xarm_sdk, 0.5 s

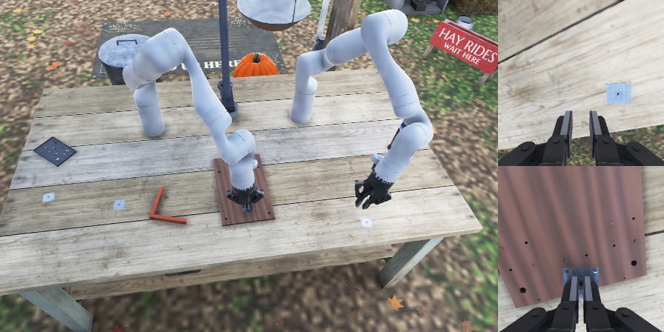R 539 9 832, -1 12 -99, 18 98 12, 4. L 601 407 858, 7 -23 -97, 40 90 -19, 18. Camera 1171 -114 1844, -61 12 -78, 15 99 3
right.set_servo_cartesian([538.5, 9.5, 832.0, 173.2, -1.8, 169.8])
right.set_gripper_position(40)
left.set_servo_cartesian([601.0, 407.3, 858.3, -169.2, 9.2, 157.5])
left.set_gripper_position(177)

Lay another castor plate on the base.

right.set_servo_cartesian([537.7, 12.9, 821.9, 180.2, 0.1, 180.4])
right.set_gripper_position(0)
left.set_servo_cartesian([622.9, 443.1, 829.9, -179.5, 0.7, 139.7])
